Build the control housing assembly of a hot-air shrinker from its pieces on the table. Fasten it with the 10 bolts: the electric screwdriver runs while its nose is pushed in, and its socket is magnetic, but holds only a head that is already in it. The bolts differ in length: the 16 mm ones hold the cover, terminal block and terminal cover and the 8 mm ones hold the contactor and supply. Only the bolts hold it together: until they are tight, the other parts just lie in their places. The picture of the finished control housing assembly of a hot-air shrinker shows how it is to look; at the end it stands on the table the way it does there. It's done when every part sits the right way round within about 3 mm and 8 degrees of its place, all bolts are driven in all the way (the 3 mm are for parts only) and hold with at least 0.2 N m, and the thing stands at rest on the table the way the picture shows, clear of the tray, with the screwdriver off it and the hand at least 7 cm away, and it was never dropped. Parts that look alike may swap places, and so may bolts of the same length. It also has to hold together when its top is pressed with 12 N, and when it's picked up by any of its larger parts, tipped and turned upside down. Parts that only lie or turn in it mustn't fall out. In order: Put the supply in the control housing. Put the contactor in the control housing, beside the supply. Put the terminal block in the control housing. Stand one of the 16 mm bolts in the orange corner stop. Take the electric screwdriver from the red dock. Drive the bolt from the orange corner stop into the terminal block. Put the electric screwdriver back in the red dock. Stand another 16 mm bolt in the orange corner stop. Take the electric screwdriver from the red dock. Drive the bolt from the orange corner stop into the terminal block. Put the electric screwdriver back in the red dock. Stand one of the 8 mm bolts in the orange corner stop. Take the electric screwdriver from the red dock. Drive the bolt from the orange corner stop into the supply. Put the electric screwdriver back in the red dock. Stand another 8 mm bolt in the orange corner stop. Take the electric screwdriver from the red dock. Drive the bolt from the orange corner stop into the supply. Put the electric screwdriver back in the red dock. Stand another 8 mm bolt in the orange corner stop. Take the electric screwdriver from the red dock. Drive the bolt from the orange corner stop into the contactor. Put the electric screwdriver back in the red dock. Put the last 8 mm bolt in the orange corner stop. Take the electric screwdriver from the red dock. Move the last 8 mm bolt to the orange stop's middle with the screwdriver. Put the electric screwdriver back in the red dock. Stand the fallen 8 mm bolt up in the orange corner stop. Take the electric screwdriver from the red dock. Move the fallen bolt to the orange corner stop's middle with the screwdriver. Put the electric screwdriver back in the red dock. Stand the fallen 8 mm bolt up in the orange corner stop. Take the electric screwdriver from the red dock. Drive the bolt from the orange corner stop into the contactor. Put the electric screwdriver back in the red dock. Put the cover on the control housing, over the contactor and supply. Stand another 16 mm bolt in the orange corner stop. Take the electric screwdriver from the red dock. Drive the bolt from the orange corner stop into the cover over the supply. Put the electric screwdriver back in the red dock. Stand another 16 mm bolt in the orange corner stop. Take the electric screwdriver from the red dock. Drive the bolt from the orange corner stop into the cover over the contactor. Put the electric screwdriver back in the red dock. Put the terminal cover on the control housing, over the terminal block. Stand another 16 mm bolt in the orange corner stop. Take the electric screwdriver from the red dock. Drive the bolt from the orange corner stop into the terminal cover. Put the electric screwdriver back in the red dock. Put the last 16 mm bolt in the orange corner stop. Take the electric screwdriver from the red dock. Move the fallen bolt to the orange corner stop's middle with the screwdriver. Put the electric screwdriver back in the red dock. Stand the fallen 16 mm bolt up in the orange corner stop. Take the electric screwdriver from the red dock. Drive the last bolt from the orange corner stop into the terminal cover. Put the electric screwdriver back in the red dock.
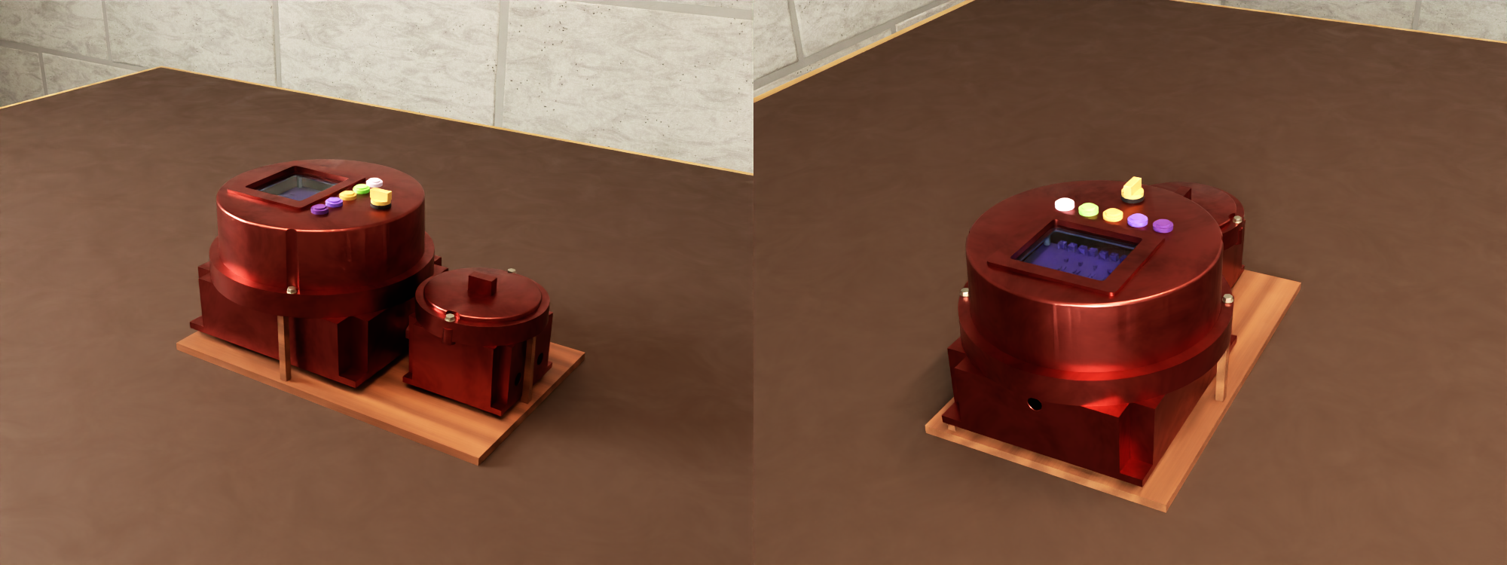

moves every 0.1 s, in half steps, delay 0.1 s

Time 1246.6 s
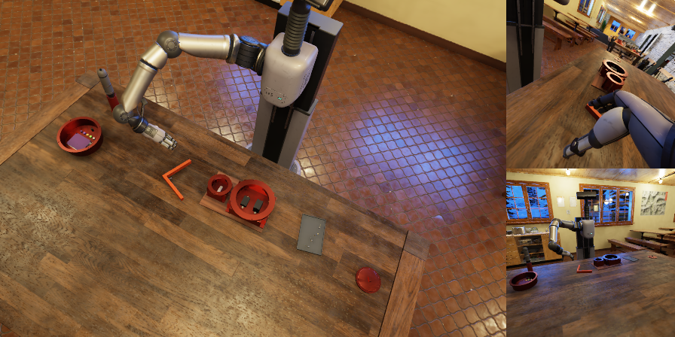C558 R439767444523591534586497449077t513494604i517581606m503585605r490585602e448687484

R496488543516458495500t500513502i500498501m500496501
R495490541516458495500t500498499i500503499m500499500r500499500
R492490540517460497500t500497499i500503499
R489490540515460498500t500501500i500502500m500499500r500499500
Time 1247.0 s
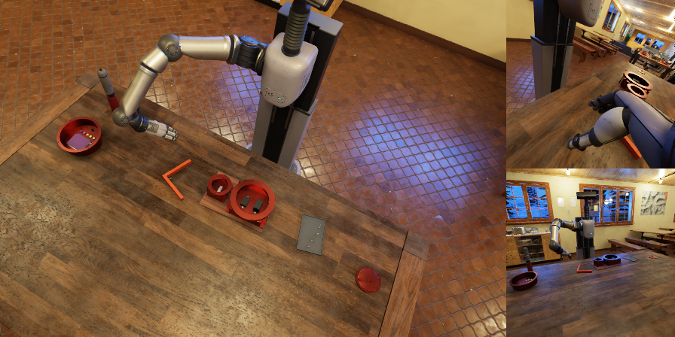C558 R438765452515587547596498473068t513501606i517581607m503582605r490585602e449687480

R485488537515458498500t500508501i500498500m500497500
R484490536516458499500t500507501i500498500r500499500
R481490533517458501500t500507500i500497500m500497500
R480490532515460502500t500492499i500502499m500502500r500499500
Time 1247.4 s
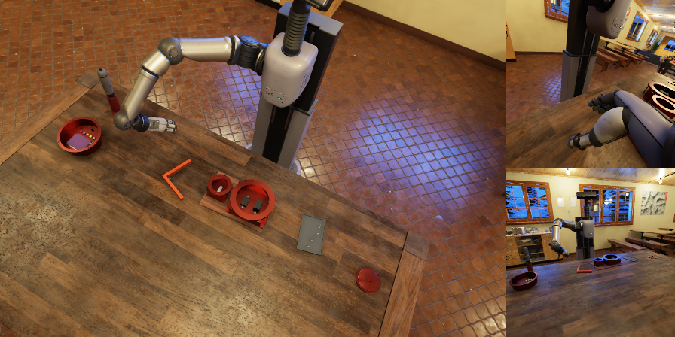C558 R435764459503582557600498498062t513505606i517580606m504580605r490584602e450687476

R477490531515460502500
R476492529514458503500i500502499m500502500r500499500
R474492530515458505500
R471492530515458505500t500499499i500499500m500499500r500498500
